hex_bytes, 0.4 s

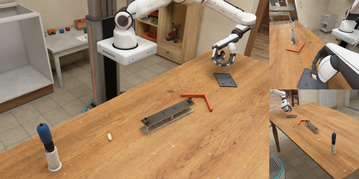R 504 623 1195, 0 85 -53, -100 4 5, 0, tips 25 56 154, 27 77 156, 9 62 97, -14 58 86, -30 57 78. Base. Camera 717, 1 55 84, 100 -1 0

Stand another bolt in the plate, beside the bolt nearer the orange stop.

8028047FE800800800FFF80080080080080080080080080080080080080080080088937D7F6
